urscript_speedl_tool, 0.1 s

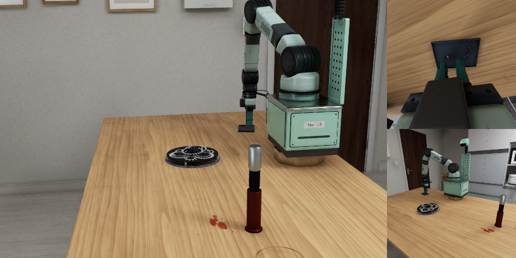R 261 556 2166, 0 100 0, 2 0 100, 24. Camera 594, 0 26 97, 100 2 0

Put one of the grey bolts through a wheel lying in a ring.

speedl(in_tool([0.010, 0.004, 0.001, 0.01, 0.00, -1.18]), a=5)
rq_move(191)
